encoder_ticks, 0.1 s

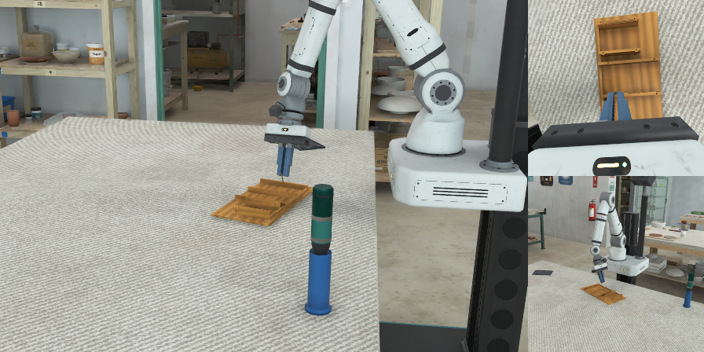R joints -3 28 134 58 24 -125, 447 100 837, 7 35 -94, 96 -28 -4, 6. Torso joints 480. Base. Camera 301 1738 1335, 11 -95 -30, -99 -12 1
2010,2366,3571,2712,2317,628,6,480,0,0,2048

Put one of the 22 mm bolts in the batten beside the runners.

1968,2387,3578,2935,2336,412,0,480,0,0,2048
